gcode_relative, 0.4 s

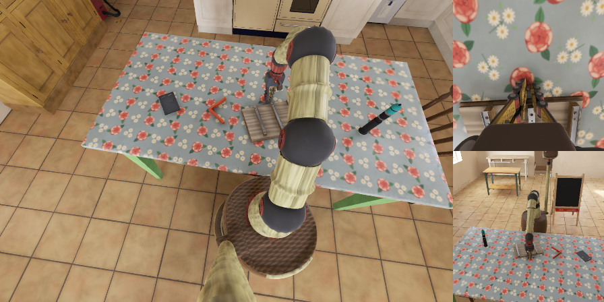R 640 -297 784, 0 -1 -100, -11 -99 1, 11. Base. Camera 35 169 1623, 38 -13 -92, -31 -95 0

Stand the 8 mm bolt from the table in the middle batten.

G91 G1 X0.2 Y-0.5 Z-3.5
